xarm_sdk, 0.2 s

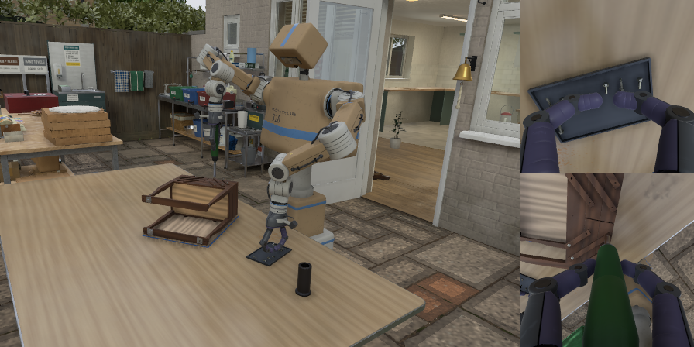R 344 -157 303, 0 -1 -100, -70 -71 1, 23, tips 0 -19 145, 0 20 146. L 364 293 23, 10 2 -99, 98 15 10, 10, tips 0 14 130, 0 -13 130. Base. Camera 1124 1257 654, -56 -78 -28, -82 57 4
right.set_servo_cartesian([344.1, -156.6, 303.5, 179.7, -0.4, -44.5])
right.set_gripper_position(152)
right.move_thumb(0.0, -18.8, 145.2)
right.move_index(0.0, 20.4, 146.3)
left.set_servo_cartesian([363.7, 293.1, 22.8, 174.1, -0.1, 98.8])
left.set_gripper_position(71)
left.move_thumb(0.0, 14.2, 130.4)
left.move_index(0.0, -12.8, 130.1)
base.move(0.0, 0.0, 0.0)

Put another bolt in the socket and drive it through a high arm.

right.set_servo_cartesian([343.0, -156.5, 295.5, 179.5, -0.5, -44.5])
right.set_gripper_position(50)
right.move_thumb(0.0, 8.6, 131.5)
right.move_index(0.0, -20.6, 123.3)
left.set_servo_cartesian([363.5, 293.2, 22.7, 174.2, -0.1, 98.8])
left.set_gripper_position(68)
left.move_index(0.0, -12.9, 130.1)
base.move(0.0, -0.2, 0.0)
